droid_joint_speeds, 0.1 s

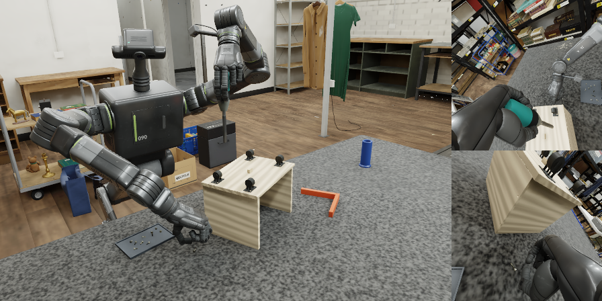R joints 116 28 -130 72 -30 38 122, 624 -125 32, 1 1 -100, 37 93 1, 1, tips 18 35 107, 18 59 108, 6 44 74, -10 40 66, -21 39 60. L joints 129 23 -73 74 98 -87 18, 543 47 401, -1 0 -100, -77 64 1, 29, tips 16 -23 125, 24 -67 125, 6 -67 125, -10 -43 56, -22 -42 51. Torso joints 170. Base. Camera 1336 -492 600, -77 53 -35, 57 82 -4

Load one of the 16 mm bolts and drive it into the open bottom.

[-0.19, 0.06, 0.24, -0.06, -0.30, 0.04, 0.12, 0.99, 0.000, 0.000, 0.000, 0.000, 0.000, 0.000, 0.000, 0.000, 0.000, 0.000, 0.000, 0.000, 0.000, 0.000, 0.000, -0.01, 0.01, 0.00, 0.01, 0.00, 0.01, 0.00, 0.85, 0.000, 0.000, 0.000, 0.000, 0.000, 0.000, 0.000, 0.000, 0.000, 0.000, 0.000, 0.000, 0.000, 0.000, 0.000, 0.004, 0.000, 0.000, 0.00]
